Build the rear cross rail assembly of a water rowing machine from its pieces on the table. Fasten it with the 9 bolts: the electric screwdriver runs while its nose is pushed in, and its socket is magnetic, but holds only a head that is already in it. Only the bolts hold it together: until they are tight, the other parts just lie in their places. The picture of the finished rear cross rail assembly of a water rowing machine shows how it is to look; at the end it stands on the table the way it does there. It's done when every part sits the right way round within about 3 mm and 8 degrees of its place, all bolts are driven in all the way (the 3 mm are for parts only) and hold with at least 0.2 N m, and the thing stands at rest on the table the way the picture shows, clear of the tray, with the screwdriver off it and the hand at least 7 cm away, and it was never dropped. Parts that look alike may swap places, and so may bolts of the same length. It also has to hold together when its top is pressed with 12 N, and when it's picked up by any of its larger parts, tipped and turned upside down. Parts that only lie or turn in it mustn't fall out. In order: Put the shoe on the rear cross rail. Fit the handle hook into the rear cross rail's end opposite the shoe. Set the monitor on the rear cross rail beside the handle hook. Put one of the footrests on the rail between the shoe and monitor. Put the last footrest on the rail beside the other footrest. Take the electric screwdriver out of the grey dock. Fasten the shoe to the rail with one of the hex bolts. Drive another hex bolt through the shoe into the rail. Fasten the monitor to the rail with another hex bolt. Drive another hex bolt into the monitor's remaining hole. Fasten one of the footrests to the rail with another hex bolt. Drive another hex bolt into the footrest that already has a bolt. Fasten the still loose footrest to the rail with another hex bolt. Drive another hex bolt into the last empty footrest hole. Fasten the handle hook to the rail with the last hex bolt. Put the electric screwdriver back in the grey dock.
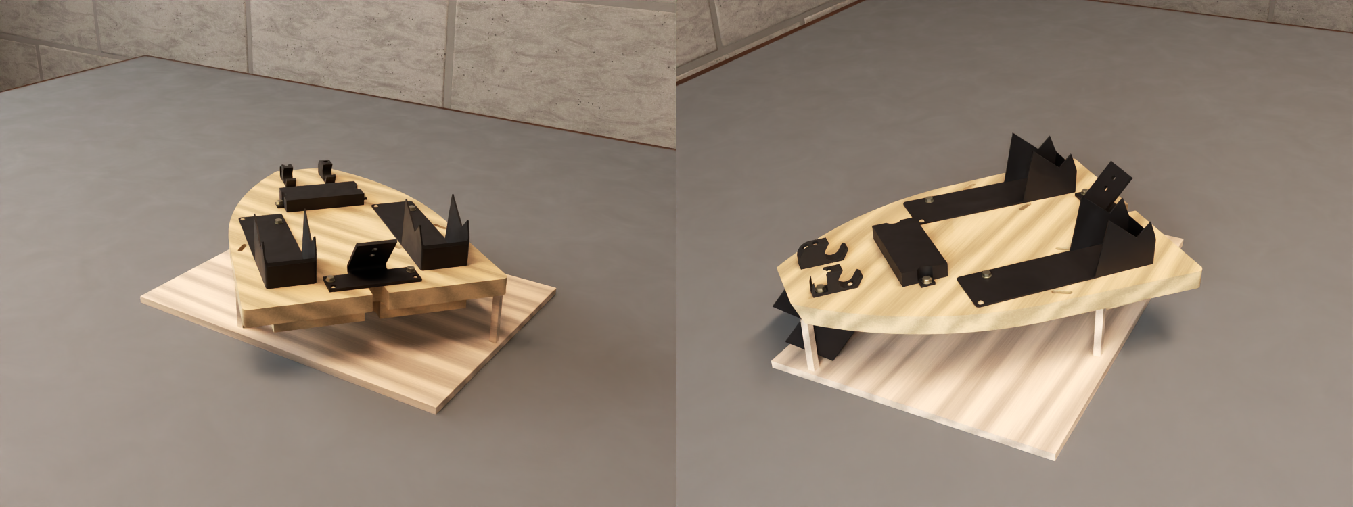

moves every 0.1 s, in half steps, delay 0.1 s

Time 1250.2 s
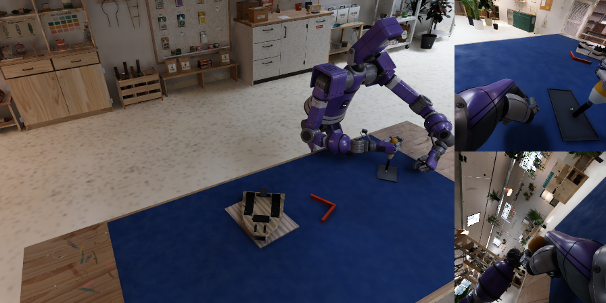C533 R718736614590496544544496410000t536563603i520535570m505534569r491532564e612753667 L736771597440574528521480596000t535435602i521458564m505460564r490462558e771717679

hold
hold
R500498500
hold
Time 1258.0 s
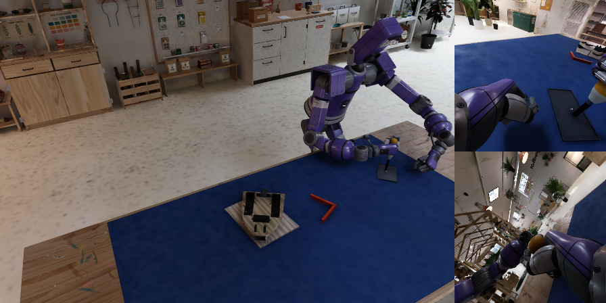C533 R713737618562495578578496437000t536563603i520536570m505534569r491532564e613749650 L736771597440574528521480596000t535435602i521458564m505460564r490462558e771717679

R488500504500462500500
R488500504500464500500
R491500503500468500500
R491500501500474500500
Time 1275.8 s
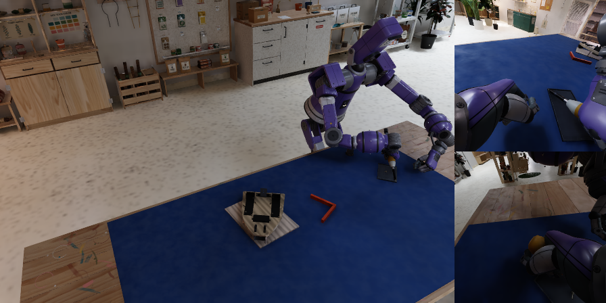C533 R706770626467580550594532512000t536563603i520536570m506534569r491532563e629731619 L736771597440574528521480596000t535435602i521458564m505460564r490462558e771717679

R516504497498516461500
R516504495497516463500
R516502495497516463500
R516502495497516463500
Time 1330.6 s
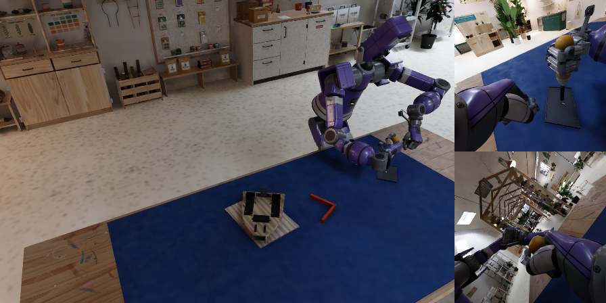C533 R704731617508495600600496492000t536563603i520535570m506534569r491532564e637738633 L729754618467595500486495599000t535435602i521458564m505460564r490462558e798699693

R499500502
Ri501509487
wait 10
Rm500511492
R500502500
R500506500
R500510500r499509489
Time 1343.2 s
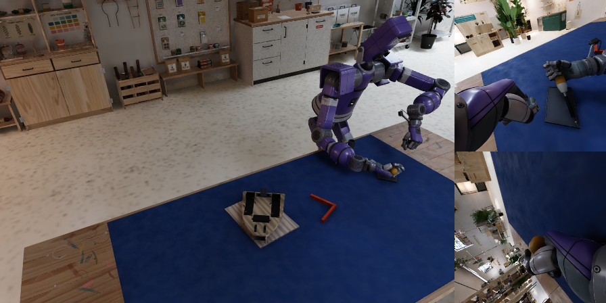C533 R711751582589456510543576452000t536563603i520535570m505534569r491532564e626750658 L729754618467595500486495599000t535435602i521458564m505460564r490462558e798699693

R510452516477490494500
R514448528466484493500
R517444537456480492500i502508487
R515444543453478491500
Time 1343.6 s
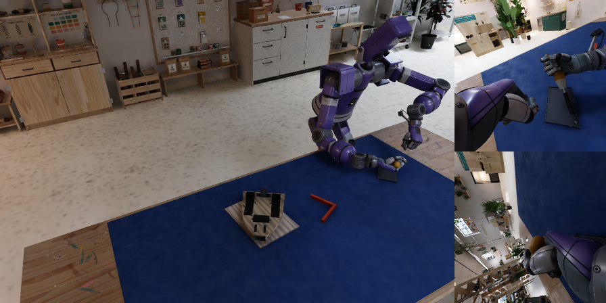C533 R713742587586456526551564443000t536563603i520535570m505534569r491532564e627749657 L729754618467595500486495599000t535435602i521458564m505460564r490462558e798699693

R512446548453478491500
R508446553453478491500m500510491
R503452556452478493500
R499458554450476492500
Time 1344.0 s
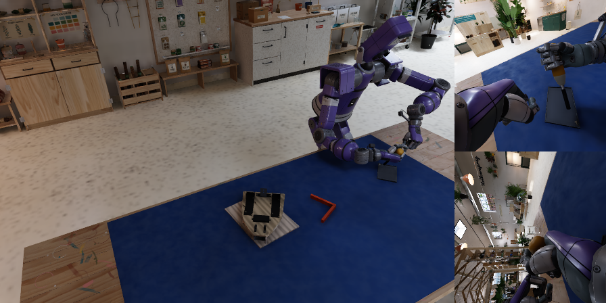C533 R715731598577464553564539434000t536563603i520535570m505534569r491532564e629749656 L729754618467595500486495599000t535435602i521458564m505460564r490462558e798699693

R497464554450476492500
R496468551453476491500
R494474544456478492500
R493476534460482493500
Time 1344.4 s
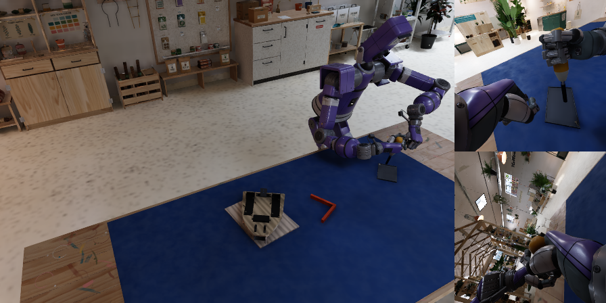C533 R713725610564481574576511437000t536563603i520535570m505534569r491532564e629749654 L729754618467595500486495599000t535435602i521458564m505460564r490462558e798699693

R496482520468486494500i501508487
R498486508480490496500
R499492502490494499500
Rm501510492
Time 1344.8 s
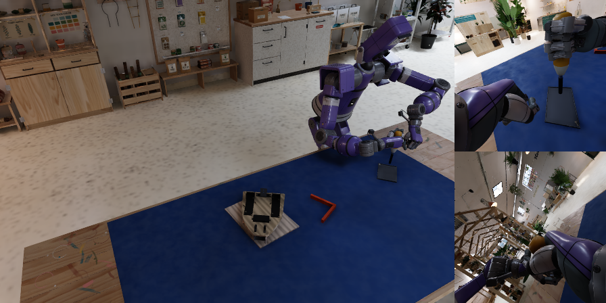C533 R712722614557494582582496443000t536563603i520535570m505534569r491532564e630747650 L729754618467595500486495599000t535435602i521458564m505460564r490462558e798699693

hold
hold
hold
hold
Rm500510491r499509489
hold
hold
hold
hold
Rm499510491
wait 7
Rr500509490
hold
Ri501509487m500511492
hold
hold
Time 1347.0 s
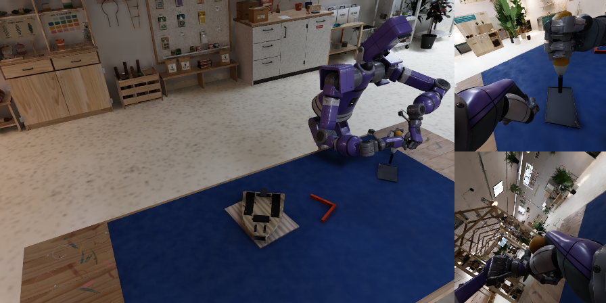C533 R712722614556494582582496443000t536563603i520536570m505534570r491532564e630747650 L729754618467595500486495599000t535435602i521458564m505460564r490462558e798699693

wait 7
Rm501510491
hold
hold
Rm500510491
hold
hold
Rr499509490
hold
hold
R499500502 L499502502499498502500
R498506512497504501500 L495506509499492504500
R498514527497508501500m499510491 L490514518499482510500
R495520542498512499500 L484522530499472516500
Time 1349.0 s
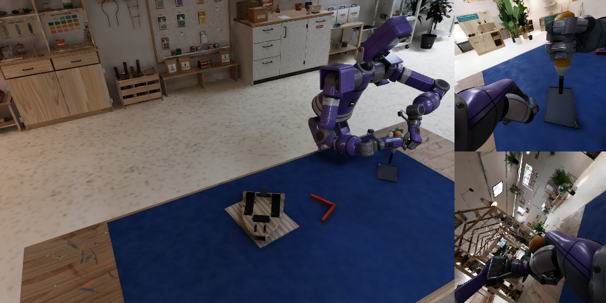C533 R712723615558495581581496442000t536563603i520536570m506534569r491532564e629748651 L729754619465594499482495598000t535435602i521458564m505460564r490462558e798700694

R493524553498516499500 L479530539498464520500
R495528555500516500500 L475536544496458524500
R495524549500514500500 L472538546496454524500
R496518539500512500500 L472540546496454526500e476566542
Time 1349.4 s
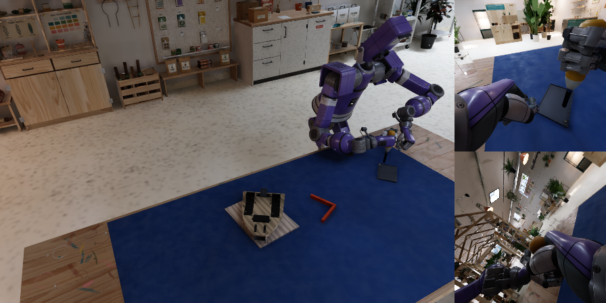C533 R711729626567494574574496433000t536563603i520536570m505534569r491532564e624752669 L723762628452586484454491588000t535435602i521458564m505460564r490462558e796714703

R496512526497508501500 L470538545496454526500
R498506514 L474536542496458524500
L476530536498464520500
Rm500510491 L483522526498474514500
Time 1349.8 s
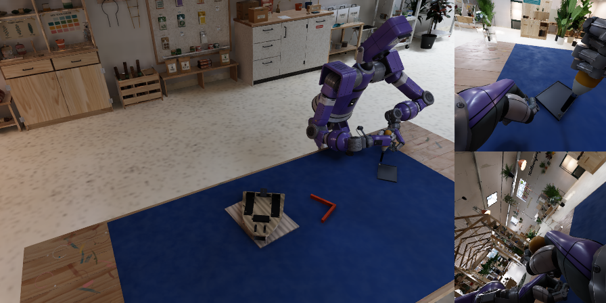C533 R711731630570495571571496430000t536563603i520536570m505534569r491532564e623752675 L718768635446578468434484573000t535435602i521458564m505460564r490462558e791724710

Rr499509489 L489516520499482510500
L495508509
hold
R500500500 L500500500500500500500
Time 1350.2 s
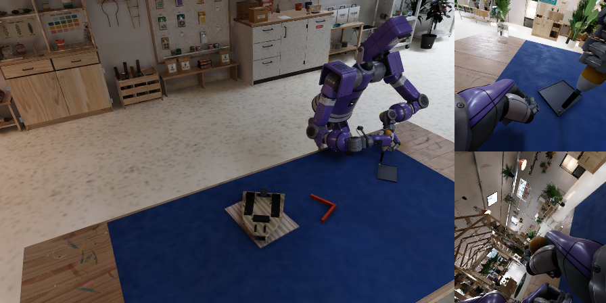C533 R711731630570495572571496430000t536563603i520535570m505534569r491532563e623752675 L716770638445574461427480566000t535435602i521458564m505460564r490462558e787730714

hold
Rm501510492
Re482494492
Re455482477
Re436472464
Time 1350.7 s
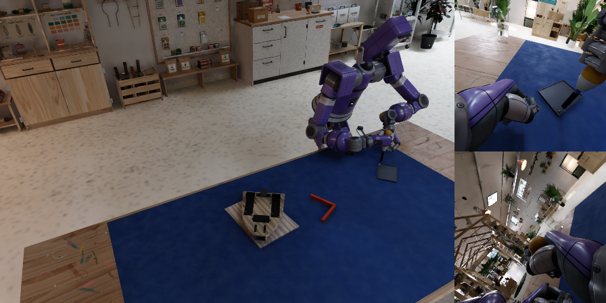C533 R711731630570495572571496430000t536563603i520536570m506534570r491532563e619751672 L716770638445574461427480566000t535435602i521458564m505460564r490462558e787730714

R500500500e436468458
Rm500510491e440464457
Re447462457 L500500500
Re454464460
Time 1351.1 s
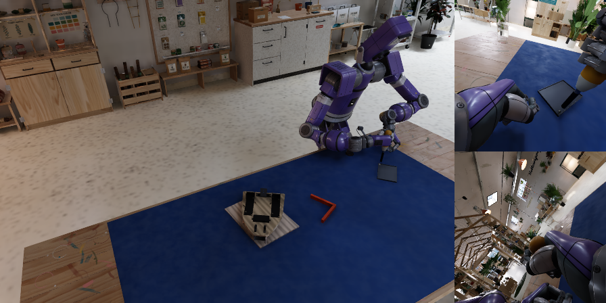C533 R711731630570495572572495430000t536563603i520536570m506534569r491532563e609746666 L716770638445574461427480566000t535435602i521458564m505460564r490462558e787730714

Rr500509490
hold
hold
Rm499510492
hold
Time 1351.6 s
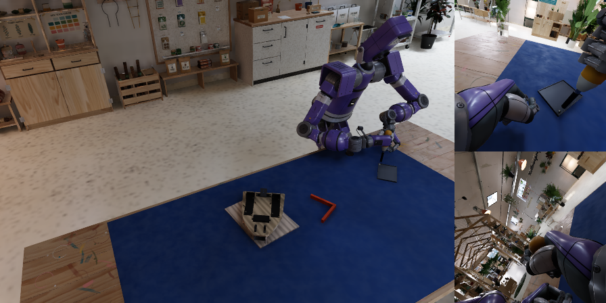C533 R711731630570495571571496430000t536563603i520536570m505534570r491532564e604741661 L716770638445574462428480566000t535435602i521458564m505460564r490462558e787730714

hold
hold
hold
Rm500510491
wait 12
R500502500
R500506500r499509490
R499510502
R501510503
R501510503
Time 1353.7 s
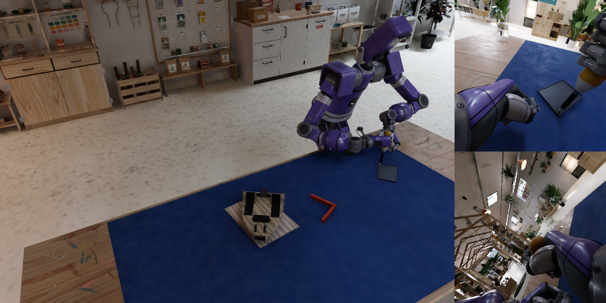C533 R711732630570495572571496430000t536563603i520536570m505534569r491532564e604742661 L716770638445574462428480566000t535435602i521458564m505460564r490462558e787730714

R500510500499500502500
R500510500
R500510500
R500508500
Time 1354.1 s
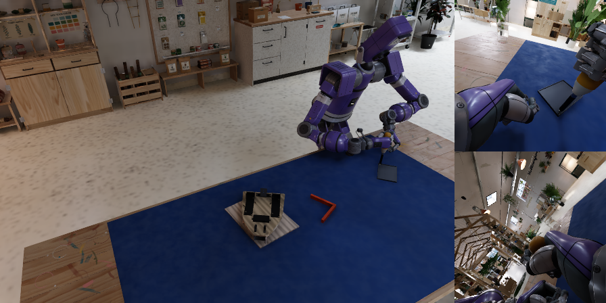C533 R711734630570495571571496430000t536563603i520536570m505534569r491532564e605742662 L716770638445574462428480566000t535435602i521458564m505460564r490462558e787730714

R500504500e496498499
R500504500
R500504500
R500506500
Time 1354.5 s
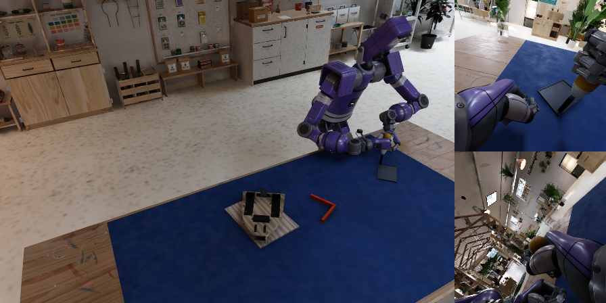C533 R711736630570495571571496430000t536563603i520536570m505534569r491532564e605742662 L716770638445574462428480566000t535435602i521458564m505460564r490462558e787730714

R500506500m501510491
R500498500r499509489
hold
hold
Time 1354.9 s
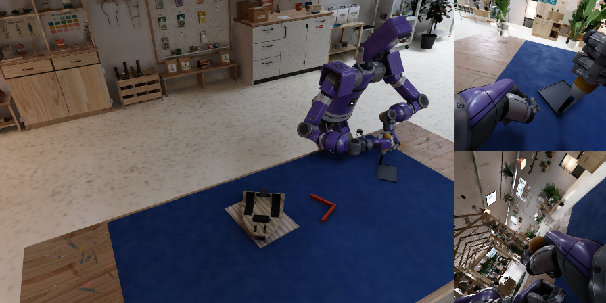C533 R711736630570496572571496430000t536563603i520536570m506534569r491532564e605742662 L716770638445574462428480566000t535435602i521458564m505460564r490462558e787730714

hold
Rm500510492
hold
R500500500500500500500
R497500501500494500500m499510491
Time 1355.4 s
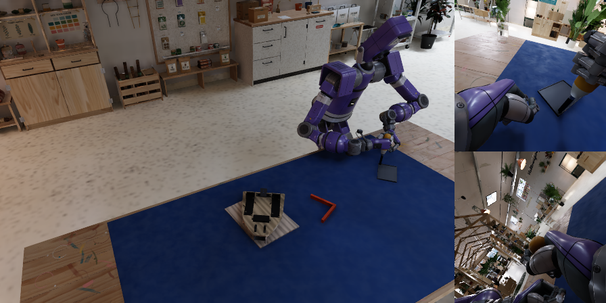C533 R711736630570495571571496430000t536563603i520536570m506534570r491532563e605742662 L716770638445574462428480566000t535435602i521458564m505460564r490462558e787730714

R497502503500488500500
R495502503499478502500r500509490
R495502503499470502500
R493500502500464500500
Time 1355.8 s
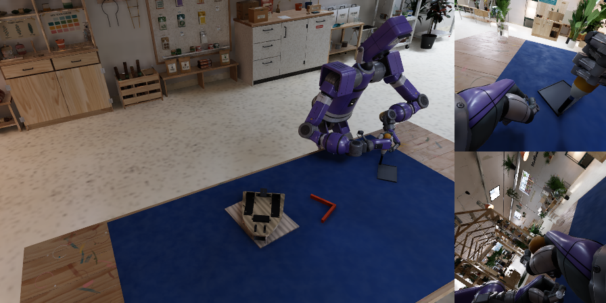C533 R710736631561495579579497439000t536563603i520536570m505534569r491532564e606742659 L716770638445574461427480566000t535435602i521458564m505460564r490462558e787730714

R493500502500462500500i502508487
R494500500500460500500
R496500499500460500500
R496500499500464500500
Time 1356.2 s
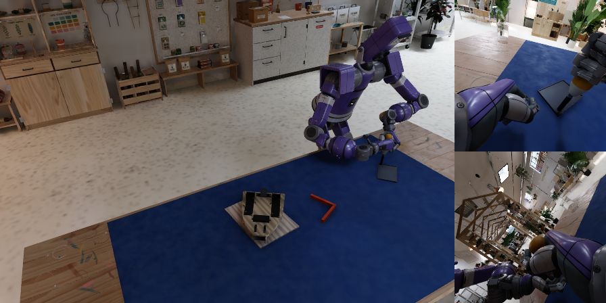C533 R707736632538495592593497462000t536563603i520536570m505534569r491532564e612741649 L716770638445574461427480566000t535435602i521458564m505460564r490462558e787730714

R496500499500468500500
R497500503500478500500
R498500506501488498500
R497500510501494498500r499509490
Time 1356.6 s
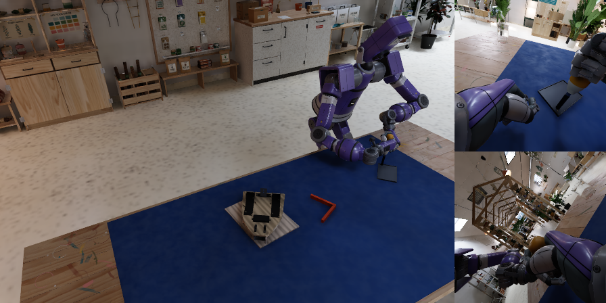C533 R706736632519495598598497481000t536563603i520536570m505534569r491532563e620740641 L716770638445574462427480566000t535435602i521458564m505460564r490462558e787730714

R496500511
R494500511i501508487m500510492
R493500508500500500500
R496498507
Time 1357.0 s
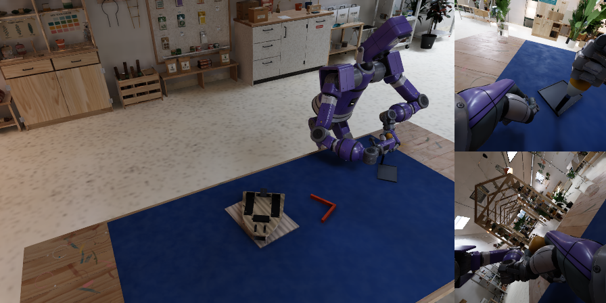C533 R705736634517495598598496482000t536563603i520535570m505534569r491532563e620740642 L716770638445574462428480566000t535435602i521458564m505460564r490462558e787730714

hold
hold
R500500500
Re524522525
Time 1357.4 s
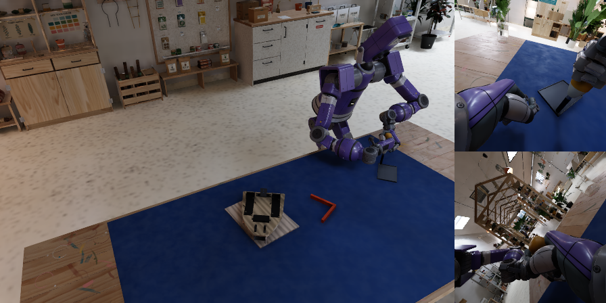C533 R705736635517495598598496482000t536563603i520535570m505534570r491532564e619740642 L716770638445574462428480566000t535435602i521458564m505460564r490462558e787730714

R500496500
R500490500
R507488498499506504500
R522490497498516512500
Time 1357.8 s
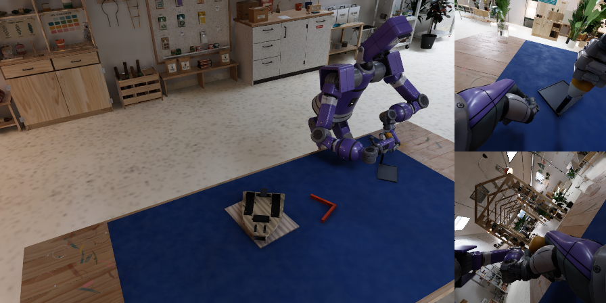C533 R705735635518495598598497482000t536563603i520535570m505534570r491532564e622742645 L716770638445574462428480566000t535435602i521458564m505460564r490462558e787730714

R539498496496526520500m501510491
R550504495494534525500
R555508493494538530500
R558512490494542532500m500510491
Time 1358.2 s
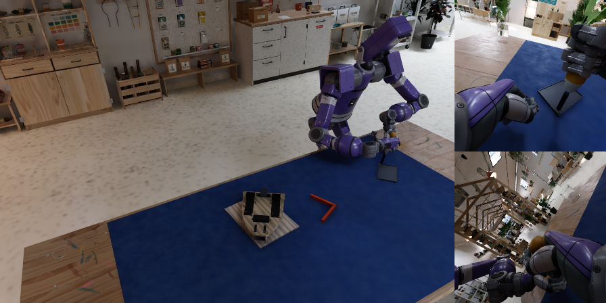C533 R714735633537501593593510464000t536563603i520536570m506534569r491532564e619742646 L716770638445574462428480566000t535435602i521458564m505460564r490462558e787730714

R555514486493540529500
R552516481493540529500i501509487
R550518476492542531500
R549522472492542531500
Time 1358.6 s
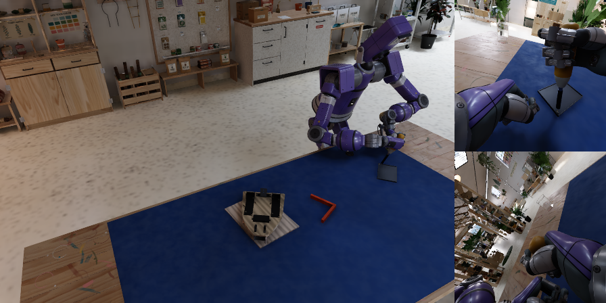C533 R726739630559515579575527439000t536563603i520536570m506534569r491532564e616741646 L716770638445574462428480566000t535435602i521458564m505460564r490462558e787730714

R548524469493542529500
R545526466492542531500
R542526463492542531500
R538528462494540532500m499510491
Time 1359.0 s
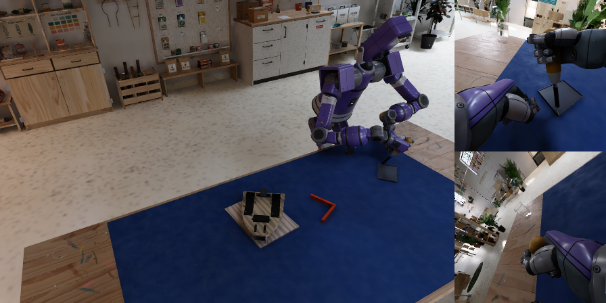C533 R736745623574532559548537420000t536563603i520536570m506534569r491532564e620741643 L716770638445574462427480566000t535435602i521458564m505460564r490462558e787730714

R533530458494542532500
R528530454491542533500
R522530452491542533500
R516530452494542532500
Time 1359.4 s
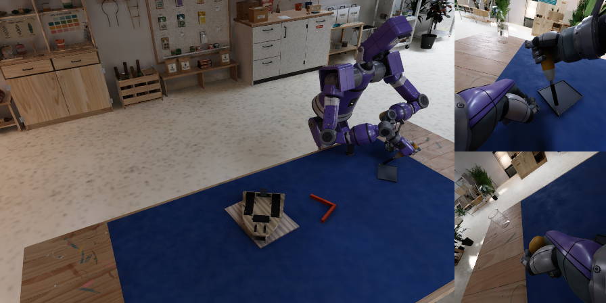C533 R743752613579550536516540410000t536563603i520536570m505534569r491532564e633745645 L716770638445574462427480566000t535435602i521458564m505460564r490462558e787730714

R511532453493542534500
R505530451493542534500
R499530451493542534500e559488481
R495530452493540534500e549478468
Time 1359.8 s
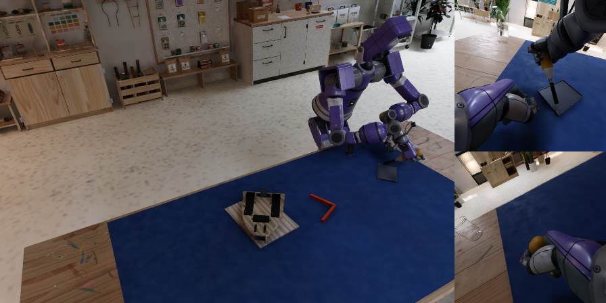C533 R744760602573567511481536409000t536563603i520536570m505534569r491532564e646746645 L716770638445574462427480566000t535435602i521458564m505460564r490462558e787730714

R492530455493536529500
R490528465494530525500
R492526480496520518500
R494520494499510508500
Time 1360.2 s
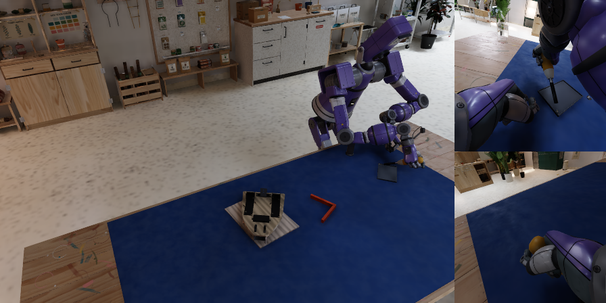C533 R742767593560580492454526415000t536563603i520536570m505534569r491532564e655743641 L716770638445574462427480566000t535435602i521458564m505460564r490462558e787730714

R496516501m500510491
R497512503501500503500r500509489
R497508501
hold
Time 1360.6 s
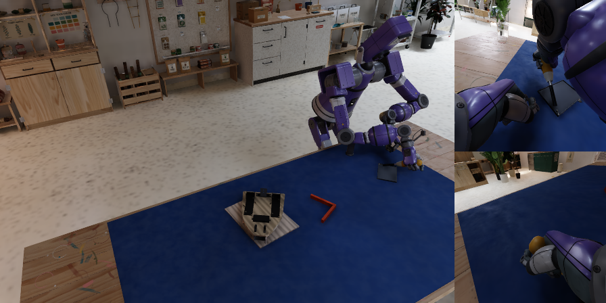C533 R741770593558581491451526417000t536563603i520536570m505534569r491532563e656743642 L716770638445574461428480566000t535435602i521458564m505460564r490462558e787730714

hold
hold
hold
hold
Rr499509490
hold
Rm500511492
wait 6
Ri501508487
hold
hold
hold
Rm500510491
R499500504
R496498507
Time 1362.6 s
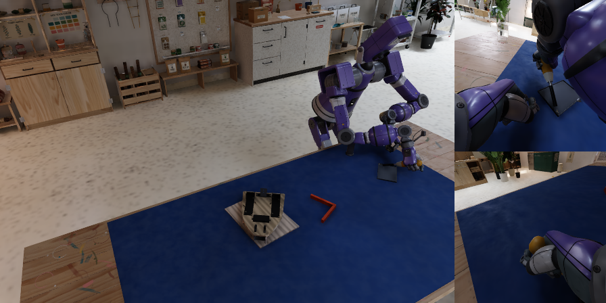C533 R741770593557582492451526417000t536563603i520536570m506534569r491532563e657743642 L716770638445574462428480566000t535435602i521458564m505460564r490462558e787730714

R495498509
R493500508
R494500506498500499500
R494498504e488502498
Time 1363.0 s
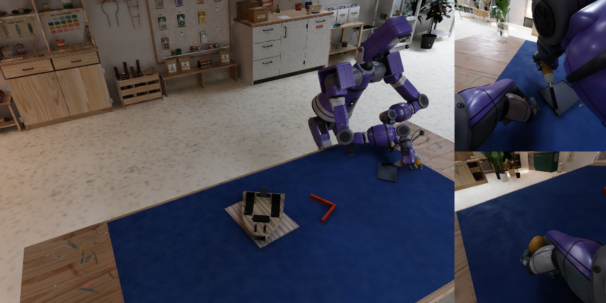C533 R740770595557582492451526417000t536563603i520536570m506534569r491532563e656744643 L716770638445574462428480566000t535435602i521458564m505460564r490462558e787730714

R496498505
R497500503499500497500
R498502506501498496500
R500500506507494492500
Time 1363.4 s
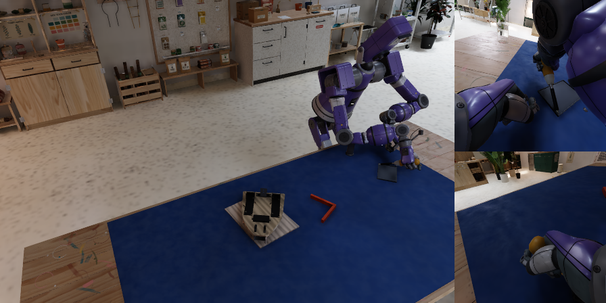C533 R739770596558581492452526416000t536563603i520536570m506534569r491532563e654744643 L716770638445574462428480566000t535435602i521458564m505460564r490462558e787730714

R501498509513490485500
R503496511520486479500
R503496511525484476500
R502494513525482475500e467500498
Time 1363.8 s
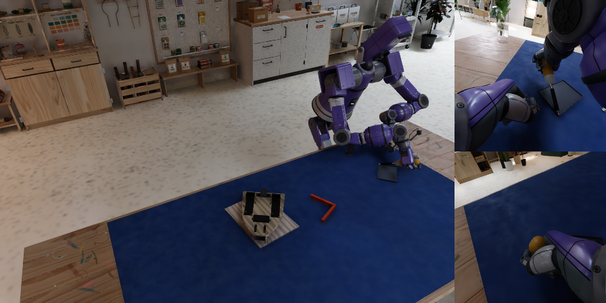C533 R740769598565576506462540416000t536563603i520536570m506534569r491532563e651744643 L716770638445574462428480566000t535435602i521458564m505460564r490462558e787730714

R502492513526482473500
R502492513528482473500
R502492513528482473500
R500492513526482473500
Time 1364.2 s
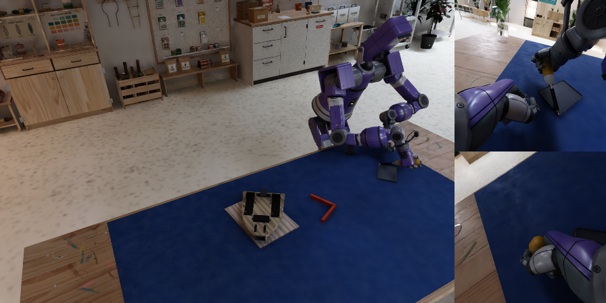C533 R742767601574561529481560423000t536563603i520536570m506534569r491532563e647744642 L716770638445574462428480566000t535435602i521458564m505460564r490462558e787730714

R498490512526482473500
R498490512528482473500
R498490512528482473500
R496490511528484473500i501508486
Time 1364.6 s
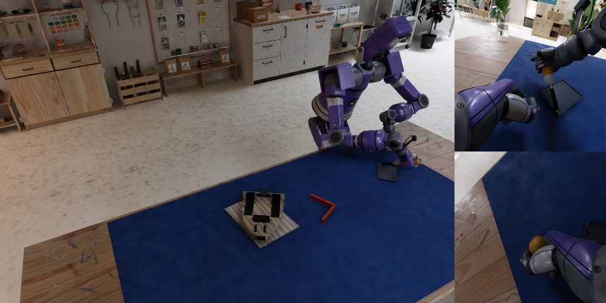C533 R742764604577540549502576435000t536563603i520536570m506534569r491532563e644743641 L716770638445574462428480566000t535435602i521458564m505460564r490462558e787730714

R494488511528484473500
R495488509526484473500
R495488509528484473500
R493488508528484473500
